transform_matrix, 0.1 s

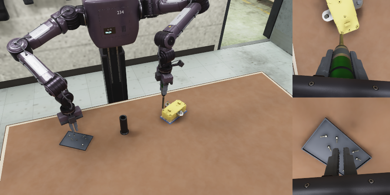R 459 -323 818, 7 2 -100, -24 97 0, 8. L 470 160 962, -1 -2 -100, 100 -1 -1, 29. Base. Camera 1359 -214 1736, -72 23 -65, 31 95 -1
right matrix: -0.968 -0.241 0.067 0.459 -0.240 0.970 0.019 -0.323 -0.070 0.002 -0.998 0.818; gripper: 0.008
left matrix: 0.007 1.000 -0.006 0.470 1.000 -0.007 -0.025 0.160 -0.025 -0.006 -1.000 0.962; gripper: 0.029
base: 0.000 0.000 0.000

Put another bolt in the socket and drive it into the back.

right matrix: -0.991 -0.114 0.069 0.460 -0.114 0.993 0.011 -0.334 -0.070 0.003 -0.998 0.805; gripper: 0.011
left matrix: 0.007 1.000 -0.006 0.470 1.000 -0.007 -0.025 0.160 -0.025 -0.005 -1.000 0.962; gripper: 0.000
